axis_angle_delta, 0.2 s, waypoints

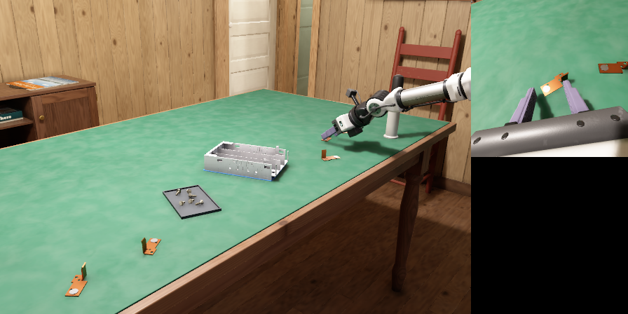R 626 305 786, 77 -14 -62, -17 -99 2, 49. Base. Camera -95 1542 1224, 64 -68 -35, -73 -68 0

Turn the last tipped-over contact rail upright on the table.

position: -0.8 0.2 1.9
